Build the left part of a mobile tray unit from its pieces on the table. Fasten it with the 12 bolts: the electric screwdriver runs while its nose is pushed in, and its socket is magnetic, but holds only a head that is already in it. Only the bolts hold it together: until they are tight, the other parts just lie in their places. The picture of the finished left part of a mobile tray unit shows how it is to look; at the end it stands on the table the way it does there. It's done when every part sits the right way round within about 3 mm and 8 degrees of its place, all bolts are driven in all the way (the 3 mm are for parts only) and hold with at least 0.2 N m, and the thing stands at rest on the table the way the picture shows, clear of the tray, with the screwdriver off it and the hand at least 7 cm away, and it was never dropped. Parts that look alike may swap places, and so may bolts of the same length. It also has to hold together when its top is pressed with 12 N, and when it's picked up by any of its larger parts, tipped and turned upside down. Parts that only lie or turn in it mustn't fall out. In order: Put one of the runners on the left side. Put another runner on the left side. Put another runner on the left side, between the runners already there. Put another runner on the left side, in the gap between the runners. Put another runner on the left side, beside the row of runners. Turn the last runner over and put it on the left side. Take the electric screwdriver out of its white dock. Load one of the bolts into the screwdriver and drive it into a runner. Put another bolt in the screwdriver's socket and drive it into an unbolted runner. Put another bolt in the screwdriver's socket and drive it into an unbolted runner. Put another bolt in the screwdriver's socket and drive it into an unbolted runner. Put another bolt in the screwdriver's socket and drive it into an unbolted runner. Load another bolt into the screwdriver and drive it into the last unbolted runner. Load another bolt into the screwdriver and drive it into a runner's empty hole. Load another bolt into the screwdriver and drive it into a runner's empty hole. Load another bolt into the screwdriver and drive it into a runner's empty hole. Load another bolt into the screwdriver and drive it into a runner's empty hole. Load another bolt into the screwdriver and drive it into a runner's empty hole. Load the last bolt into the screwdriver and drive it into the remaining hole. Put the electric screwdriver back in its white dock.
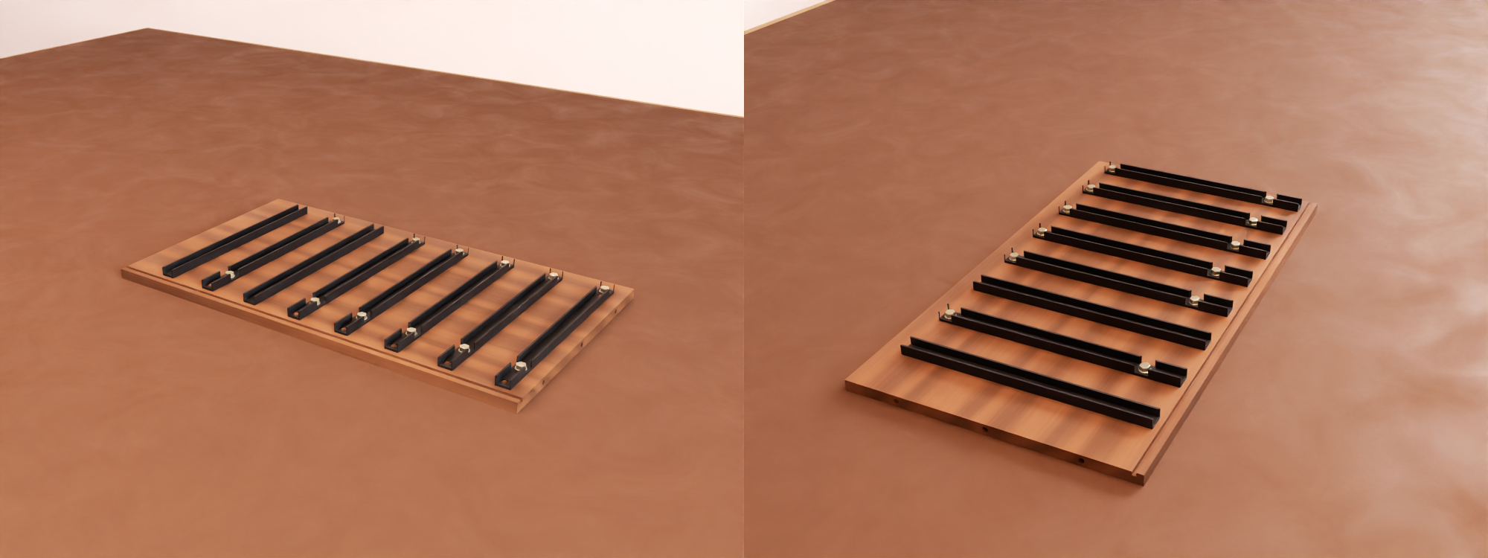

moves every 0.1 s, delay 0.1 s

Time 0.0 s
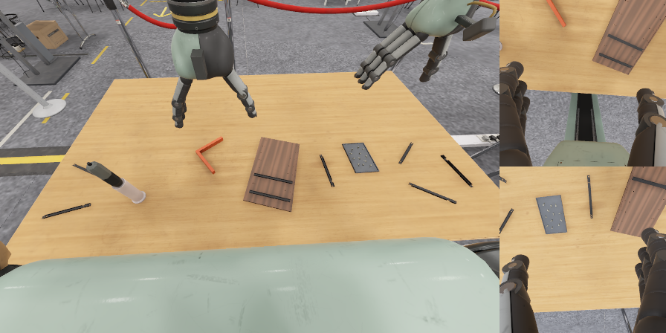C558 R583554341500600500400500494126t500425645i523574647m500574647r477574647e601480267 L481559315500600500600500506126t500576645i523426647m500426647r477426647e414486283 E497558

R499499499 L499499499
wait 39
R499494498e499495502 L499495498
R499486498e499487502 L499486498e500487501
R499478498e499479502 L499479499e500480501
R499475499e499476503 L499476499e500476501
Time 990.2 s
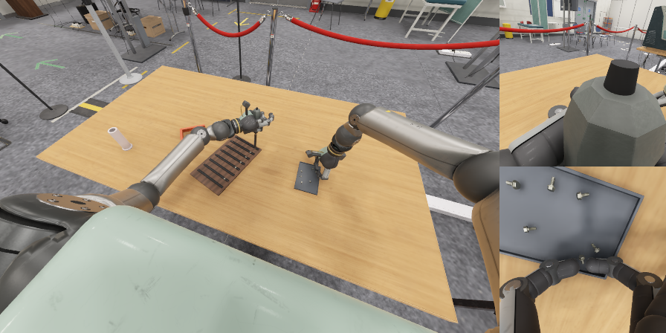C555 R573657347488599502495497600006t500487629i523602629m500511631r477602629e606562280 L522616392590501543543500410000t500495637i523533550m500516575r477533549e417618296 E520555

L501511499501500500500i496455471m504474444r504453470
Rt500500499 L501512498i496455471m504473445r504453470
Rt500501500 L500513498i496455471m504474444r504453470
L500514499i496455471m504473445r504453470
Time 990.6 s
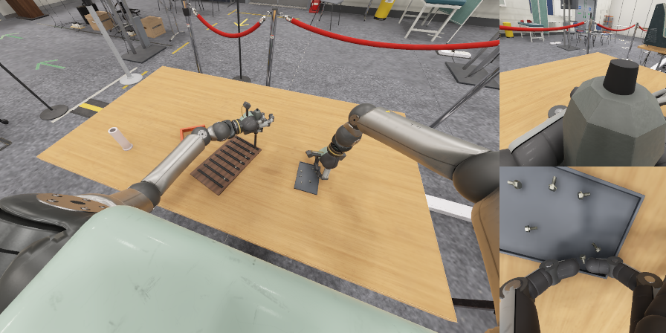C555 R573657348488599502495497600006t500487629i523602629m500511631r477602629e606562281 L522618393590503544544500410000t500495637i523533550m500516575r477533549e417618297 E520555

Li496455471m504474444r504453470
Li496455471m504473445r504453470
Rt500499500 Li496455471m504474444r504453470
Li496455471m504473445r504453470
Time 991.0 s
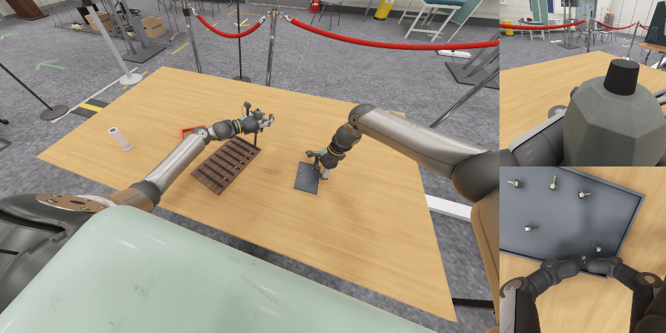C555 R573658348488599502495497600005t500488629i523602629m500511631r477602629e605562281 L522618393590504544544500410000t500495637i523533550m500516575r477533549e417618297 E520555

Li496455471m504474444r504453470
Li496455471m504473445r504453470
Rt500499501 Li496455471m504474444r504453470
Li496455471m504473445r504453470
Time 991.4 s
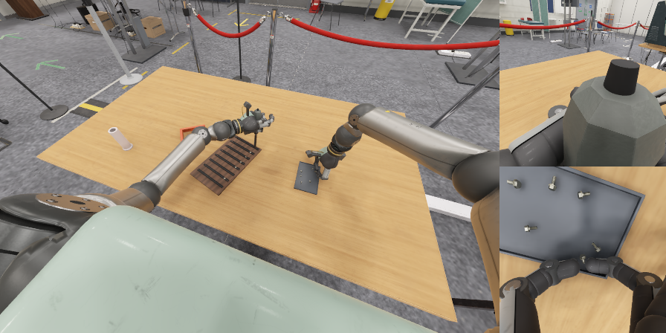C555 R573657348488599502495497600006t500488628i523602629m500511631r477602629e605562281 L522618393590504544544500410000t500495637i523533550m500516575r477533549e417618297 E520555

Li496455471m504474444r504453470
Li496455471m504473445r504453470
Li496455471m504474444r504453470
Li496455471m504473445r504453470
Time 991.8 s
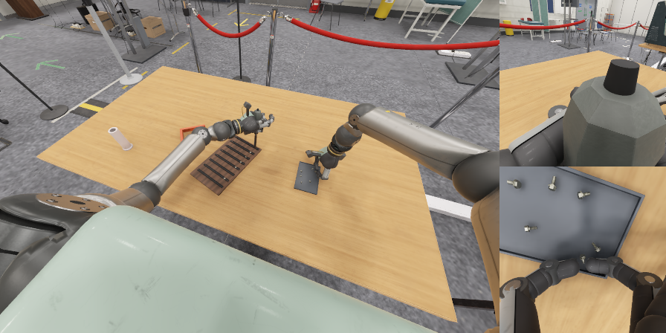C555 R573657348488599502495497600006t500487629i523602629m500511631r477602629e605562281 L522618393590504544544500410000t500495637i523533550m500516575r477533549e417618297 E520555

Li496455471m504474444r504453470
Li496455471m504473445r504453470
Li496455471m504474444r504453470
Li496455471m504473445r504453470
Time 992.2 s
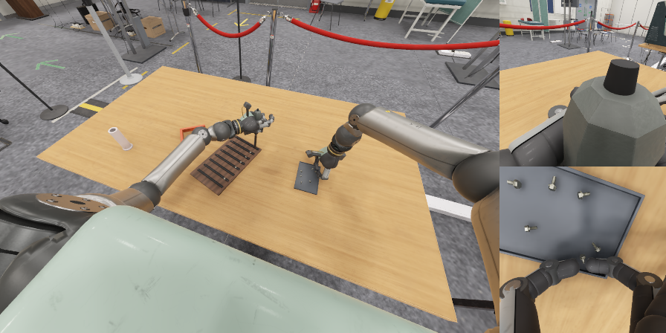C555 R573657348488599502495497600006t500487629i523602629m500511631r477602629e605562281 L522618393590503544544500410000t500495637i523533550m500516575r477533549e417618297 E520555

Li496455471m504474444r504453470
Li496455471m504473445r504453470
Li496455471m504474444r504453470
Li496455471m504473445r504453470
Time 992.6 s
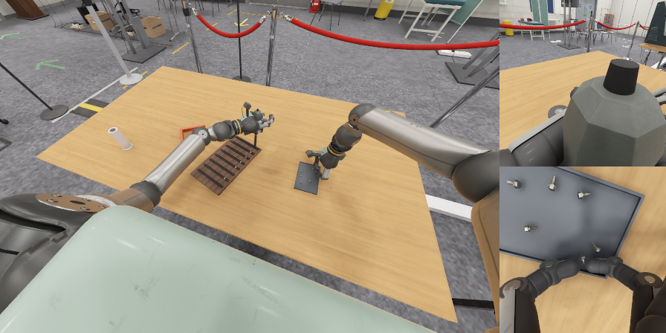C555 R573657348488599502495497600006t500487629i523602629m500511631r477602629e605562281 L522618393590503544544500410000t500495637i523533550m500516575r477533549e417618297 E520555

Li496455471m504474444r504453470
Li496455471m504473445r504453470
Li496455471m504474444r504453470
Li496455471m504473445r504453470
Li496455471m504474444r504453470
Li496455471m504473445r504453470
Li496455471m504474444r504453470
Li496455471m504473445r504453470
Rt500500501 Li496455471m504474444r504453470
Li496455471m504473445r504453470
Li496455471m504474444r504453470
Li496455471m504473445r504453470
Li496455471m504474444r504453470
Li496455471m504473445r504453470
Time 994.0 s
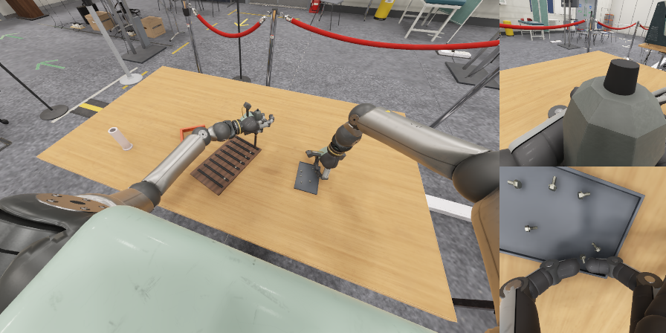C555 R573657348488599502495497600006t500487629i523602629m500511631r477602629e605562281 L522618393590503544544500410000t500495637i523533550m500516575r477533549e417618297 E520555

Rt500499500 Li496455471m504474444r504453470
Rt500500499 Li496455471m504473445r504453470
Li496455471m504474444r504453470
Li496455471m504473445r504453470
Li496455471m504474444r504453470
Rt500500501 Li496455471m504473445r504453470
Li496455471m504474444r504453470
Rt500502501m500497500 L499509498i496455471m504473445r504453470
R500501500t500505500m500495500 L498503499500501497500i496455471m504474444r504453470
R500502500m500495500 L496498501499501495500i496455471m504473445r504453470
Rt500504500m500495500 L491497505496500492500i496455471m504474444r504453470
Rt500499500m500498499 L486499509493500489500i496455471m504473445r504453470
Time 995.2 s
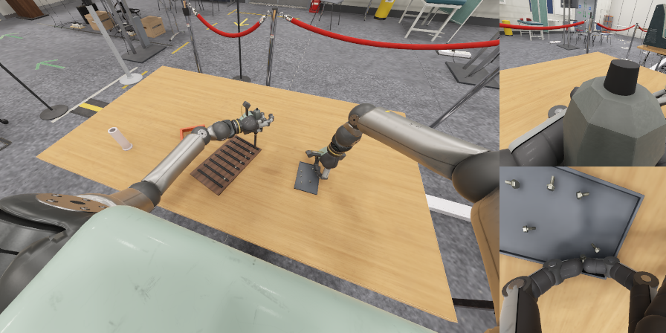C555 R573658348488599502495497600000t500491629i523602629m500507631r477602629e605562281 L521617393590502543544498410000t500495637i523533550m500516575r477533549e417618296 E520555

Rt500502499i500499502m500495497r500498502 L483501512490500487500i496455471m504474444r504453470
Rt500503498i500496503m500494496r500494505 L481503515488500486500i496455471m504473445r504453470
Ri500494505r500492506 L481505516488500486500i496455471m504474444r504453470
R500499498i500494505r500493506 L481506516488501485500i496455471m504473445r504453470
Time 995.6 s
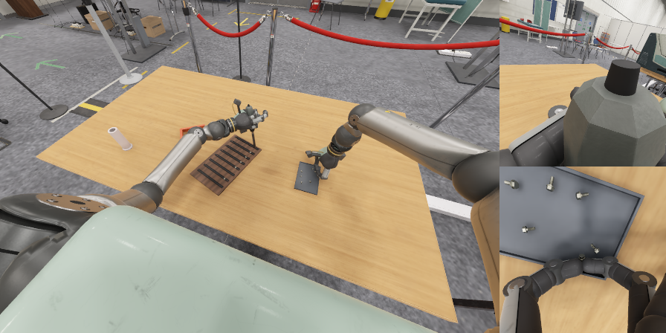C555 R573658348488599502495497600000t500492629i523601630m500506631r477600631e605562281 L515617399589493544542478412000t500495637i523533550m500516575r477533549e419619296 E520555

R500493498i500494505r500494505 L483507514489500486500i496455471m504474444r504453470
R500486499i500494505r500493505e500489502 L485508512490500488500i496455471m504473445r504453470
R499483499i500493505r500496502 L488508509492500490500i496455471m504474444r504453470
R499486499i500493504e500488502 L492506506494500492500i496455471m504473445r504453470
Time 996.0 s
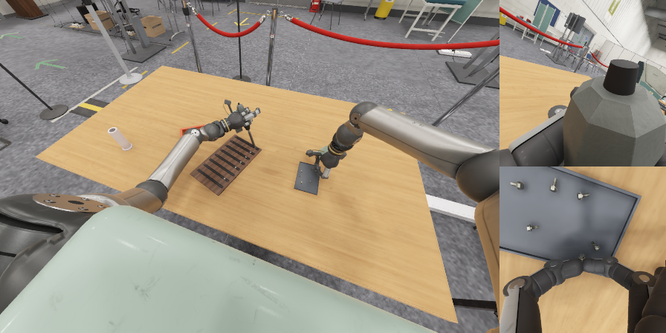C555 R573655347488599502495497600000t500492629i523594636m500506631r477592638e606560280 L507619405587483546535455418000t500495637i523533550m500516575r477533549e422618298 E520555

R500493499i500494504 L495502504496500495500i496455471m504474444r504453470e503500504
R501497499i500494503 L497499502498500497500i496455471m504473445r504453470
Ri500495503 L499496500499499498500i496455471m504474444r504453470
L499494499i496455471m504473445r504453470
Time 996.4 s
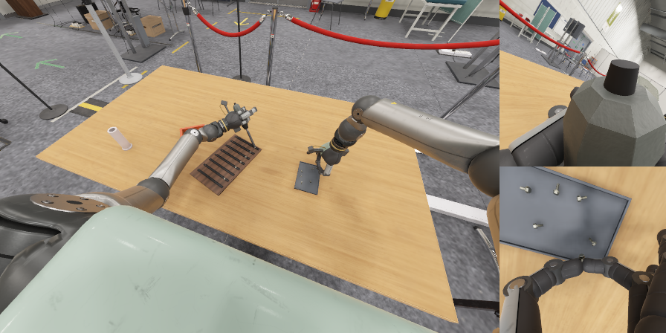C555 R573651347488599502495497600000t500492629i523586641m500506631r477586642e607556280 L504620408586480547531446421000t500495637i523533550m500516575r477533549e423618299 E520555

Ri500498501 Li496455471m504474445r504453470
Li496455471m504473445r504453470
Li496455471m504474445r504453470
Li496455471m504473445r504453470
L501498498i496455471m504474445r504453470
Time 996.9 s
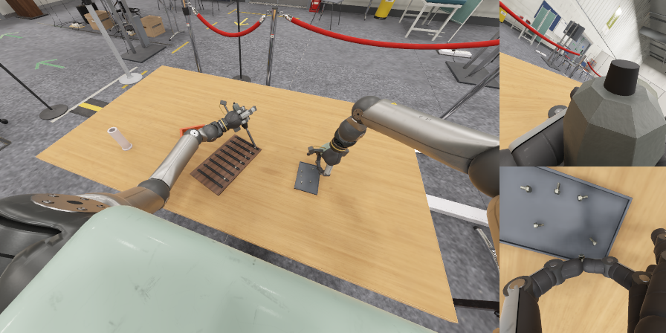C555 R573651347488599502495497600000t500492629i523582643m500506631r477586642e607556280 L504619408585478548531446422000t500495637i523533550m500516575r477533549e423618299 E520555

Li496455471m504473445r504453470
Li496455471m504474445r504453470
Li496455471m504473445r504453470
Li496455471m504474445r504453470
Li496455471m504473445r504453470
Li496455471m504474445r504453470
Li496455471m504473445r504453470
Li496455471m504474445r504453470
Li496455471m504473445r504453470
Li496455471m504474445r504453470
Li496455471m504473445r504453470
Li496455471m504474445r504453470
Li496455471m504473445r504453470
Li496455471m504474445r504453470
Li496455471m504473445r504453470
Li496455471m504474445r504453470
Li496455471m504473445r504453470
Li496455471m504474445r504453470
Li496455471m504473445r504453470
Li496455471m504474445r504453470
Li496455471m504473445r504453470
Li496455471m504474445r504453470
Li496455471m504473445r504453470
Li496455471m504474445r504453470
Li496455471m504473445r504453470
Li496455471m504474445r504453470
Li496455471m504473445r504453470
Li496455471m504474445r504453470
Li496455471m504473445r504453470
Li496455471m504474445r504453470
Li496455471m504473445r504453470
Li496455471m504474445r504453470
Li496455471m504473445r504453470
Li496455471m504474445r504453470
Li496455471m504473445r504453470
Li496455471m504474445r504453470
Li496455471m504473445r504453470
Li496455471m504474445r504453470
Li496455471m504473445r504453470
Li496455471m504474445r504453470
Li496455471m504473445r504453470
Li496455471m504474445r504453470
Li496455471m504473445r504453470
Li496455471m504474445r504453470
Li496455471m504473445r504453470
Li496455471m504474445r504453470
Li496455471m504473445r504453470
Li496455471m504474445r504453470
Li496455471m504473445r504453470
Li496455471m504474445r504453470
Li496455471m504473445r504453470
Li496455471m504474445r504453470
Li496455471m504473445r504453470
Li496455471m504474445r504453470
Li496455471m504473445r504453470
Li496455471m504474445r504453470
Li496455471m504473445r504453470
Li496455471m504474445r504453470
Li496455471m504473445r504453470
Li496455471m504474445r504453470
Li496455471m504473445r504453470
Li496455471m504474445r504453470
Li496455471m504473445r504453470
Li496455471m504474445r504453470
Li496455471m504473445r504453470
Li496455471m504474445r504453470
Li496455471m504473445r504453470
Li496455471m504474445r504453470
Li496455471m504473445r504453470
Li496455471m504474445r504453470
Li496455471m504473445r504453470
Li496455471m504474445r504453470
Li496455471m504473445r504453470
Li496455471m504474445r504453470
Li496455471m504473445r504453470
Li496455471m504474445r504453470
Li496455471m504473445r504453470
Li496455471m504474445r504453470
Li496455471m504473445r504453470
Li496455471m504474445r504453470
Li496455471m504473445r504453470
Li496455471m504474445r504453470
Li496455471m504473445r504453470
Li496455471m504474445r504453470
Li496455471m504473445r504453470
Li496455471m504474445r504453470
Li496455471m504473445r504453470
Li496455471m504474445r504453470
Li496455471m504473445r504453470
Li496455471m504474445r504453470
Li496455471m504473445r504453470
Li496455471m504474445r504453470
Li496455471m504473445r504453470
Li496455471m504474445r504453470
Li496455471m504473446r504453470
Li496455471m504474445r504453470
Li496455471m504473446r504453470
Li496455471m504474445r504453470
Li496455471m504473446r504453470
Li496455471m504474445r504453470
Li496455471m504473446r504453470
Li496455471m504474445r504453470
Li496455471m504473446r504453470
Li496455471m504474445r504453470
Li496455471m504473446r504453470
Li496455471m504474445r504453470
Li496455471m504473446r504453470
Li496455471m504474445r504453470
Li496455471m504473446r504453470
Li496455471m504474445r504453470
Li496455471m504473446r504453470
Li496455471m504474445r504453470
Li496455471m504473446r504453470
Li496455471m504474445r504453470
Li496455471m504473446r504453470
Li496455471m504474445r504453470
Li496455471m504473446r504453470
Li496455471m504474445r504453470
Li496455471m504473446r504453470
Li496455471m504474445r504453470
Li496455471m504473446r504453470
Li496455471m504474445r504453470
Li496455471m504473446r504453470
Li496455471m504474445r504453470
Li496455471m504473446r504453470
Li496455471m504474445r504453470
Li496455471m504473446r504453470
Li496455471m504474445r504453470
Li496455471m504473446r504453470
Li496455471m504474445r504453470
Li496455471m504473446r504453470
Li496455471m504474445r504453470
Li496455471m504473446r504453470
Li496455471m504474445r504453470
Li496455471m504473446r504453470
Li496455471m504474445r504453470
Li496455471m504473446r504453470
Li496455471m504474445r504453470
Li496455471m504473446r504453470
Li496455471m504474445r504453470
Li496455471m504473446r504453470
Li496455471m504474445r504453470
Li496455471m504473446r504453470
Li496455471m504474445r504453470
Li496455471m504473446r504453470
Li496455471m504474445r504453470
Li496455471m504473446r504453470
Li496455471m504474445r504453470
Li496455471m504473446r504453470
Li496455471m504474445r504453470
Li496455471m504473446r504453470
Li496455471m504474445r504453470
L501494497500500501500i496455471m504473446r504453470
L502488495501500501500i496455471m504474445r504453470
L505479484506500503500i496455471m504473446r504453470
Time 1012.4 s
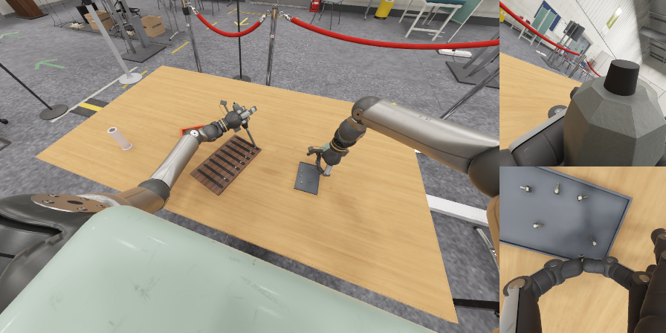C555 R573651347488599502495497600000t500492629i523582643m500506631r477586642e607556280 L504618408585478548531446421000t500495637i523533550m500516575r477533549e423619298 E520555

L509471471512500506500i496455471m504474445r504453470
L515467455518500509500i496455471m504473446r504453470
L520466441524500511500i496455471m504474445r504453470
L525470428529500512500i496455471m504473446r504453470e479507468
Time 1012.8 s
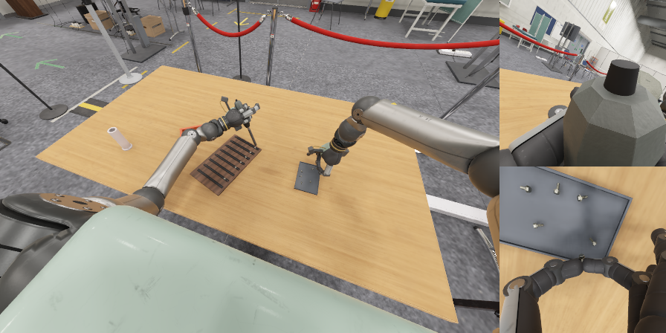C555 R573651347488599502495497600000t500492629i523582643m500506631r477586642e607556280 L508607396587478544534463414000t500495637i523533550m500516575r477533549e419622291 E520555

L528476422530500512500i496455471m504474445r504453470
R497497498500497500500 L528484422530500512500i496455471m504473446r504453470
R493495497500494500500 L528491421531500513500t500489495i496455471m504474445r504453470
R486490496500488500500e492490507 L527498421531500513500t500496498i496455471m504473446r504453470
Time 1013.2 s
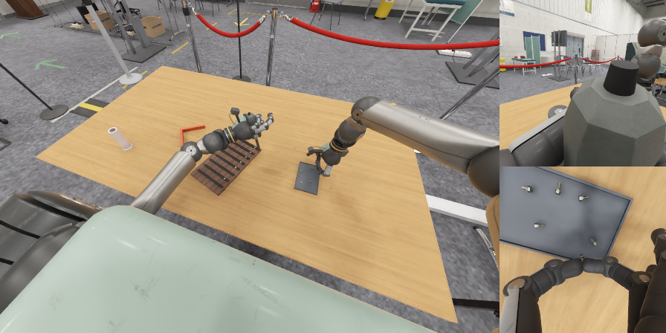C555 R573651347488599502493498600000t500492629i523582643m500506631r477586642e606556281 L519598365591477535538509408000t500495637i523533550m500516575r477533549e410625277 E520555

R479486495500481500500e487483510 L526504424530500513500t500497498i496455471m504474445r504453470e486499478
R471483494499474500500 L525511425531500513500i496455471m504473446r504453470
R465482491499470500500 L524519428531501513500t500494497i496455471m504474444r504453471
R462481491499469500500e476480513 L522523434531501513500i496455471m504473446r504453471
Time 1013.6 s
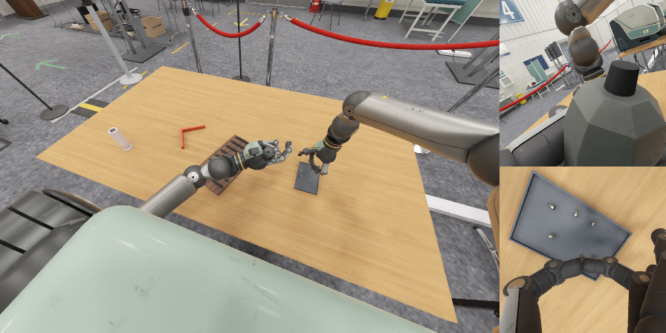C555 R564646345488599498467498594000t500492629i523582643m500506631r477586642e602550284 L531600331595481526532556424000t500499638i523533550m500516575r477533549e404625265 E520555

R463483491499468500500e470474514 L521528438531500514500i496455471m504474444r504453471e498502479
R463484491498468500500 L519533442531500514500i496455471m504473446r504453471
R463485491499468501500 L517536446531500513500t500492496i496455471m504474444r504453471
R463489489499468501500 L515540454529500513500i496455471m504473446r504453471
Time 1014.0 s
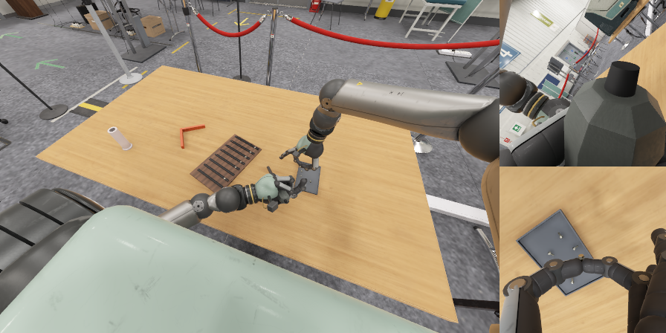C555 R548639342491599491427500568000t500492629i523582643m500506630r477586642e591540289 L540612305597490520518589458000t500499638i523533550m500516575r477533549e403626254 E520555

R464488489499469500500 L513535465525500512500t500491496i496455471m504474444r504453471
R463491489498468500500e463485509 L509528474519500509500t500491496i496455471m504473446r504453471
R465494491499469500500 L504518483512500506500t500490496i496455471m504474444r504453471
R467495490499471500500 L502510490507500504500t500493497i496455471m504473446r504453471
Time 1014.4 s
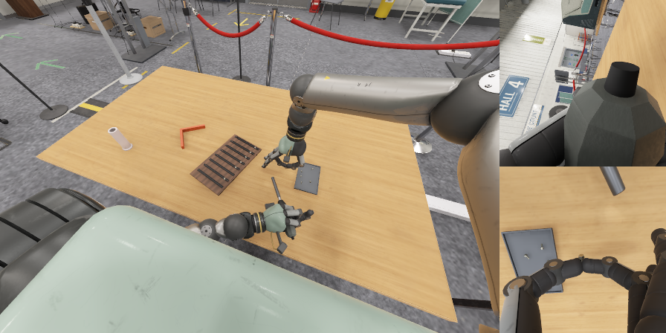C555 R532635337496599485404500526000t500492629i523582643m500506630r477586642e577535293 L546628289598498518503600494000t500498637i523533550m500516575r477533549e404626247 E520555

R472496487499475500500 Lt500495498i496455471m504474444r504453471
R481496486500482500500 Lt500497499i496455471m504473446r504453471
R489497485500488501500 Li496455471m504474444r504453471
R496498486500494501500 Lt500496499i496455471m504473446r504453471
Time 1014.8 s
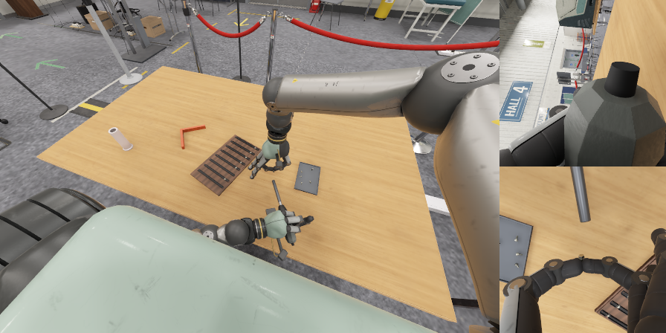C555 R520633333502599484401501489000t500492629i523582643m500506630r477586642e566532295 L547632287598500518501600500000t500499638i523533550m500517575r477533549e405627245 E520555

R500498489 Li496455471m504474444r504453471
R502499493 Lt500494498i496455471m504473446r504453471
Lt500493497i496455471m504474444r504453471
Lt500492497i496455471m504473446r504453471
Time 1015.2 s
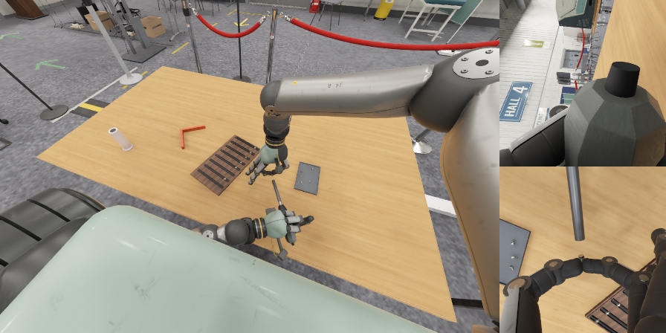C555 R519633328502599484401500483000t500492629i523582643m500506630r477586642e568531294 L546631287598500518500600500000t500501638i523533550m500517575r477533549e405627246 E520555

R500499499 Lt500491496i496455471m504474444r504453471
L500499499501500501500t500490496i496455471m504473446r504453471
Lt500493497i496455471m504474444r504453471
Lt500496498i496455471m504473446r504453471
Rm500495498 Lt500497499i496455471m504474444r504453471
Li496455471m504473446r504453471
Lt500495498i496455471m504473444r504453471
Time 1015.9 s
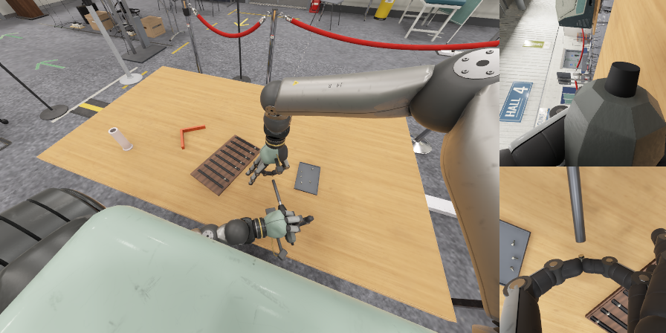C555 R519633328502599484401500484000t500492629i523582643m500506630r477586642e568531294 L546631287598500518500600500000t500501638i523533550m500517575r477533549e405626246 E520555

Lt500493498i496455471m504472446r504453471
Lt500492497i496455471m504473444r504453471
Lt500491497i496455471m504472446r504453471
Li496455471m504473444r504453471
Lt500495498i496455471m504473446r504453471
Lt500496498i496455471m504474444r504453471
Li496455471m504473446r504453471
Li496455471m504473444r504453471
Lt500494498i496455471m504472446r504453471
Lt500493497i496455471m504473444r504453471
Lt500492497i496455471m504472446r504453471
Lt500491496i496455471m504473444r504453471
Lt500490496i496455471m504472446r504453471
Lt500492497i496455471m504473444r504453471
Lt500495499i496455471m504472446r504453471
Lt500496499i496455471m504473444r504453471
Lt500496499i496455471m504472446r504453471
Li496455471m504473444r504453471
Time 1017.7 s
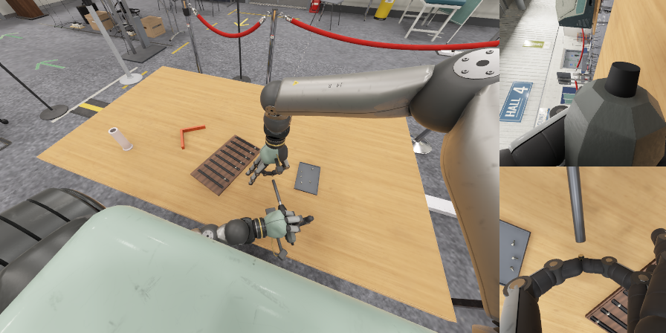C555 R519633328502599484401500484000t500491629i523582643m500505631r477586642e568531294 L546631287598500518500600500000t500502639i523533550m500517575r477533549e405626246 E520555

Lt500495498i496455471m504472446r504453471
Lt500494497i496455471m504473444r504453471
Lt500492497i496455471m504472446r504453471
Lt500491496i496455471m504473444r504453471
Lt500491496i496455471m504472446r504453471
Li496455471m504473444r504453471
Lt500495498i496455471m504472446r504453471
Lt500496499i496455471m504473444r504453471
Li496455471m504472446r504453471
Li496455471m504473444r504453471
Lt500494498i496455471m504472446r504453471
Lt500492497i496455471m504473444r504453471
Li496455471m504472446r504453471
Lt500490496i496455471m504473444r504453471
Lt500490496i496455471m504472446r504453471
Lt500493497i496455471m504473444r504453471
Rm500496498 Lt500496498i496455471m504472446r504453471
R500499497499499497500 Lt500496499i496455471m504473444r504453471
R500498494498498495500i500501499r500506496 Li496455471m504472446r504453471
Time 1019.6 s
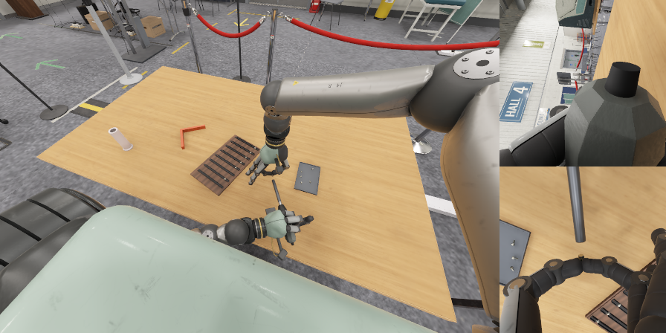C555 R519633328503599484401500484000t500491629i523582643m500505631r477586642e568531294 L546631287598500518500600500000t500501638i523533550m500517575r477533549e404626246 E520555

R500498492498497494500i500502499 Lt500494498i496455471m504473444r504453471
R500498491498497493500 Lt500493497i496455471m504472446r504453471
R500499492499498495500i500502499m500497498 Lt500492497i496455471m504473444r504453471
R501500494r500504497 Lt500491496i496455471m504472446r504453471
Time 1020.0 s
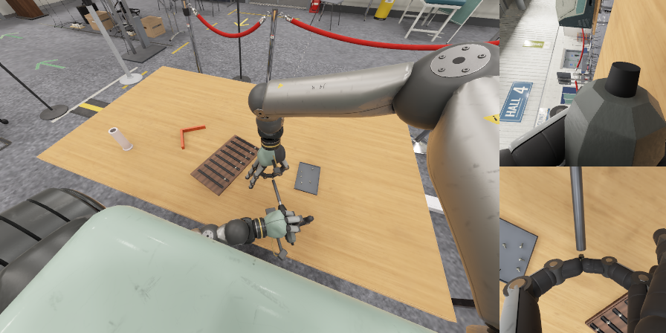C555 R519633325513597481403509480000t500491629i523584642m500505631r477589640e561530295 L546631287598500518500600500000t500502639i523533550m500517575r477533549e405626246 E520555

R502501496i500501499 Lt500490496i496455471m504473444r504453471
R502502496i500501499 Lt500489496i496455471m504472446r504453471
R501502496 L501499499t500493497i496455471m504473444r504453471
R500502497501500500500i500501500 Lt500496498i496455471m504473446r504453471
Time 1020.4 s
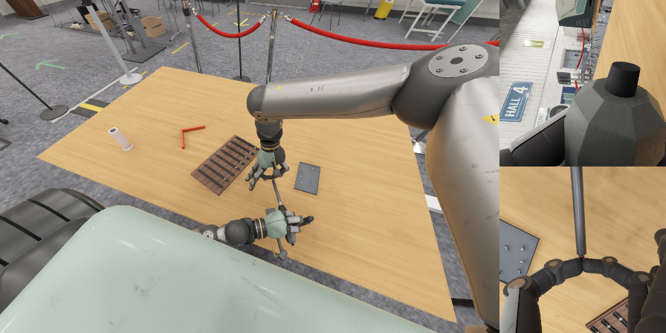C555 R520633324513597481403509479000t500492629i523585641m500506631r477590639e561530295 L546632286598500518500600500000t500500638i523533550m500517575r477533549e405627245 E520555

R500502497504500501500i500501500 L500502500499501505500t500496499i496455471m504473444r504453471
R501501497506500501500 L500505500499501511500t500496499i496455471m504472446r504453471
R501499497508500501500 L500507500498501515500t500494498i496455471m504473444r504453471
R501497497510500502500e515492496 L500509501497501518500t500493497i496455471m504472446r504453471
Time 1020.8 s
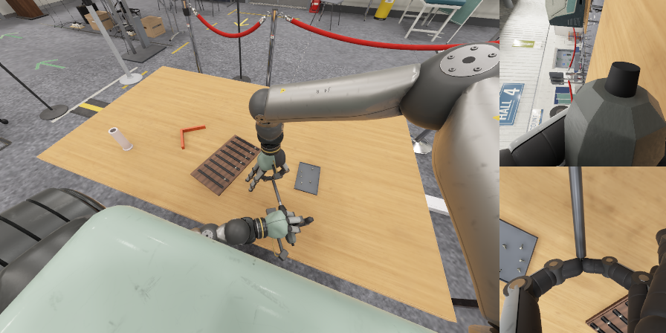C555 R520634324513598487403510480000t500492629i523586641m500506631r477590639e564530295 L546633286598509518491600499000t500502639i523533550m500517575r477533549e405626246 E520555

R501497497508500502500 L499511501497501520500t500492497i496455471m504473444r504453471
L499511501497500520500t500491496i496455471m504472446r504453471
R500498497 L498511500497501520500t500490496i496455471m504473444r504453471
L497511499496501520500t500489496i496455471m504472446r504453471
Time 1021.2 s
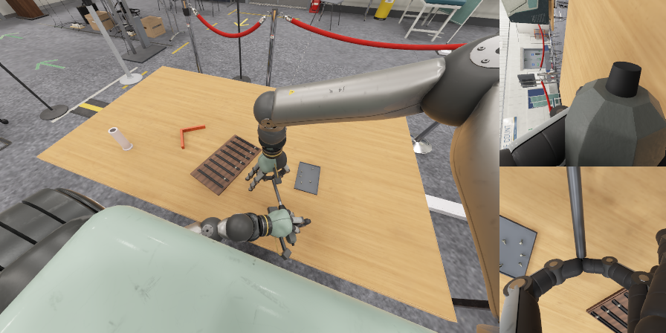C555 R520633324511599496402510481000t500492629i523586641m500506631r477590639e568527294 L546638287592536518464593494000t500501638i523533550m500517575r477533549e407628250 E520555

R500499497 L496510499496501520500t500489495i496455471m504473444r504453471
L495509498496502520500t500494498i496455471m504472446r504453471
L495508498496502519500t500496499i496455471m504473444r504453471
L495509498496501518500i496455471m504472446r504453471e534502554
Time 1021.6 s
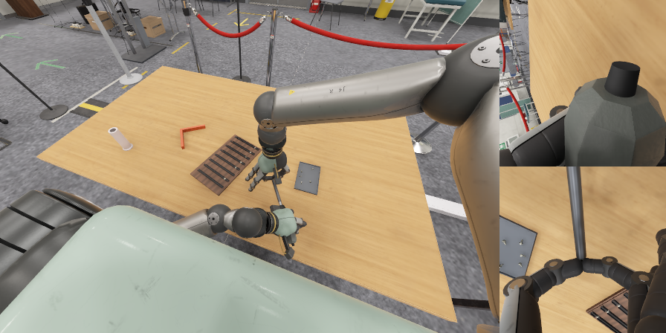C555 R520633324511599496402510481000t500492629i523586641m500506631r477590639e568527293 L544643286578561515440580490000t500501638i523533550m500517575r477533549e413630260 E520555

R501499498 L495508499497501516500t500495498i496455471m504473444r504453471e538498558
L496507499498501513500t500493497i496455471m504472446r504453471e538495550
L497506499499501511500t500492497i496455471m504473444r504453471e535494540
R500500498 L497505499499501509500t500491496i496455471m504472446r504453471e533492537
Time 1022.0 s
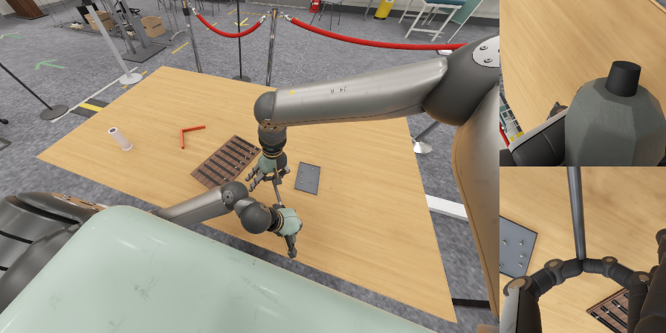C555 R520633323511599496402510481000t500492629i523586641m500506631r477590639e568527293 L541646285566574512427567487000t500502639i523533550m500517575r477533549e426630279 E520555

L499503498499501508500t500490496i496455471m504473444r504453471e530481553
L497504499499501509500t500489495i496455471m504472446r504453471e525464570
R500499501 L495504502499501508500t500488495i496455471m504473444r504453471e516467553
R499499501 Lt500493498i496455471m504472446r504453471e508483525
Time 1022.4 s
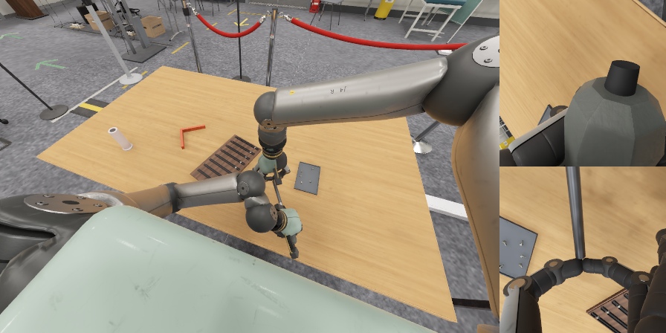C555 R520633323511599496402510481000t500492629i523586641m500506631r477590639e568527293 L540647285558581511421559486000t500501638i523533550m500517575r477533549e436622298 E520555

R498499502 Lt500496499i496455471m504473445r504453471e504496509
R498498505 Li496455471m504472446r504453471e502498505
R498499508 L501499499500500501500t500496498i496455471m504473445r504453471e502499504
R499499509m500497499 Li496455471m504472446r504453471e501499504
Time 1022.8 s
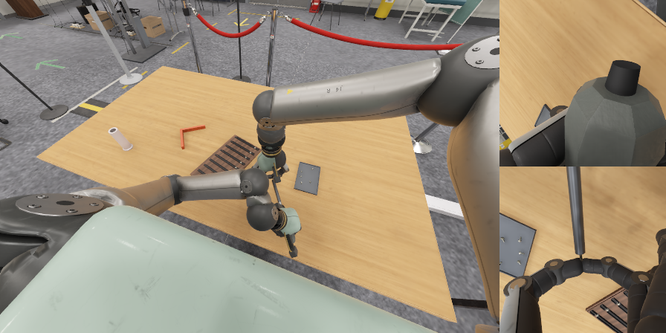C555 R519634326511599496402510481000t500492629i523586641m500505630r477590639e567527294 L539648285557582511419558486000t500502639i523533550m500517575r477533549e438618304 E520555

R500499506t500502499m500496498 Li496455471m504473444r504453471e500500503
R500499502 Li496455471m504472446r504453471e500500503
Lt500494498i496455471m504472446r504453471e500500503
Li496455471m504472446r504453471e500500503
Li496455471m504472446r504453471e500500503
